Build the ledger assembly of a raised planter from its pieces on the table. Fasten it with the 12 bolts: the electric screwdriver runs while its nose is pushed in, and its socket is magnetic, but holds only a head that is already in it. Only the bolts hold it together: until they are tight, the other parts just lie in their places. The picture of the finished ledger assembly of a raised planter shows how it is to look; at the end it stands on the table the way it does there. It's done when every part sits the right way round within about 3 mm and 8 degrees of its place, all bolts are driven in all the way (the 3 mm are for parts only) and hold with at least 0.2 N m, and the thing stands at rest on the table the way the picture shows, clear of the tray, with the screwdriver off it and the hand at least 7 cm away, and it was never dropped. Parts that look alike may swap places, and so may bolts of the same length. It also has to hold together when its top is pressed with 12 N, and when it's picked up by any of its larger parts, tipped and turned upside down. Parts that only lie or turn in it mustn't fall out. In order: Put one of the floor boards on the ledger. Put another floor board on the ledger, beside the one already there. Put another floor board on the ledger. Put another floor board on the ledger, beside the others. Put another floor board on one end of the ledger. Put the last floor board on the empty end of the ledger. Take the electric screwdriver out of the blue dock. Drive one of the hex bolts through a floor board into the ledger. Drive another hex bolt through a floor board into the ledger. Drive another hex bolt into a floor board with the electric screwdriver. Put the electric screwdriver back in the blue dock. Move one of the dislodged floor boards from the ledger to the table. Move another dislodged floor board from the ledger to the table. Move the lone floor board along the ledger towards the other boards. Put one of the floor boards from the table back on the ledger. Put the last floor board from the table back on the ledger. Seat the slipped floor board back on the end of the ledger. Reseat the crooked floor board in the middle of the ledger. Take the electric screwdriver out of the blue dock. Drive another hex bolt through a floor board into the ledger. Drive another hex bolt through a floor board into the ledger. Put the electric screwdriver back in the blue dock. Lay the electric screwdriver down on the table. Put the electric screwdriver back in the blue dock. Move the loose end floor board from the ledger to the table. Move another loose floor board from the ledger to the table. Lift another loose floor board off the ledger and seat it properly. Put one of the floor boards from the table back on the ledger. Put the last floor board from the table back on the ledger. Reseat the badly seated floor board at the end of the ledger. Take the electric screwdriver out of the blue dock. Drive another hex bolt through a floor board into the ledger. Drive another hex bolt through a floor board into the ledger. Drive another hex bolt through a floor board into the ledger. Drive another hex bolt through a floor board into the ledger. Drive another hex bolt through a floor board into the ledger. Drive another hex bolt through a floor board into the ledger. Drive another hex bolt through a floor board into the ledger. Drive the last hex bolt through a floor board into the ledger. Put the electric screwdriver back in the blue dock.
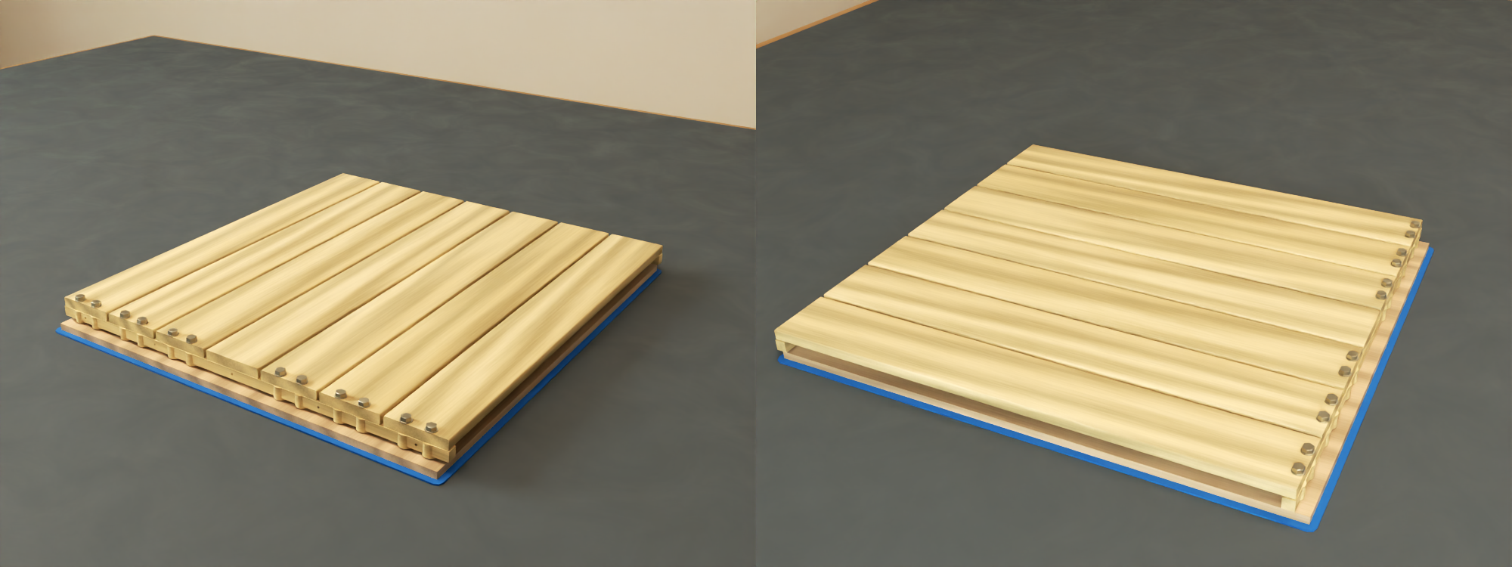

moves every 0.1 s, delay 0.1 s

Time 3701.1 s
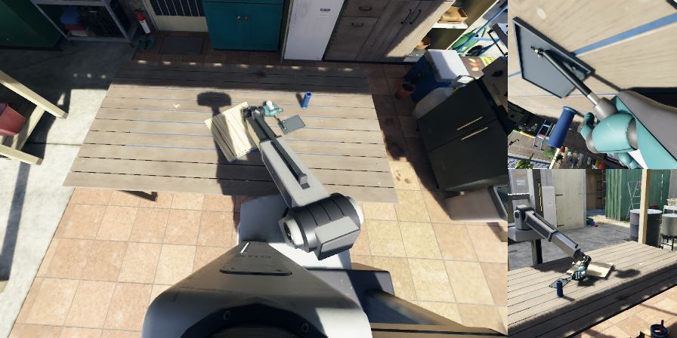C569 R544705431586466538521591535000t535565602i518532574m505529574r491526568l480527569e500684384

R500499500501500501500
hold
hold
R501500501r500501488
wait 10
Rr500501488
hold
hold
Rt499503499
hold
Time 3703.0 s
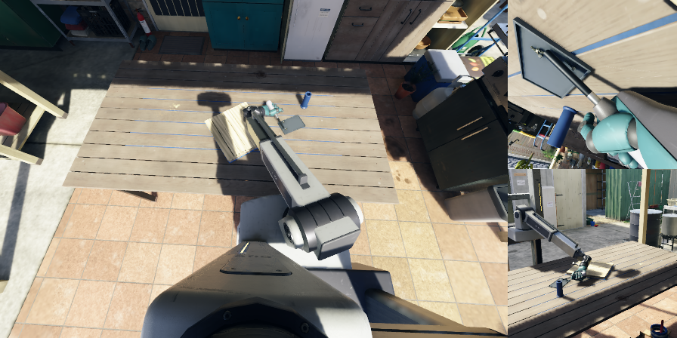C569 R543705431586466538521591535000t535565602i518532574m505529574r492526568l481527569e500684384

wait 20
Rt499503498
hold
hold
Rr501501487
hold
hold
hold
Rr500501488
hold
hold
Rr499501488
hold
hold
hold
Rl501500480
hold
Rt498502498
hold
hold
hold
Rl502501479
Rt499502500
hold
hold
hold
hold
hold
Rr500501488
hold
Rt499503498
hold
hold
hold
hold
hold
Rl502501479
hold
hold
hold
R501499500501500501500
R501498500
R501497500
R501496500
R502496501498498504500
R505497502495496509500
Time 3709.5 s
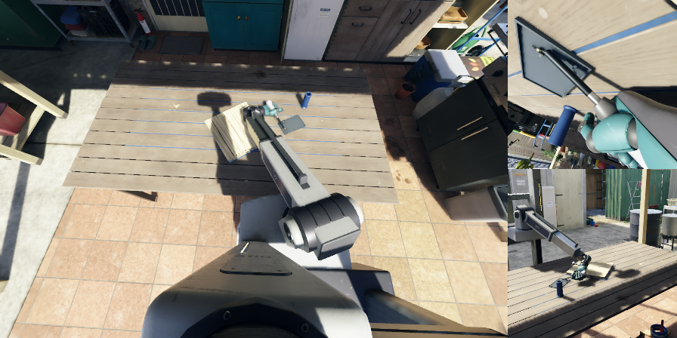C569 R543703431586468539518592535000t535566602i518532574m505529574r492526568l481527569e501681384

R507499502492495512500
R508502501491494513500
R508504501490494513500l502501480
R508503501491494514500
R507503501491494514500t499502499
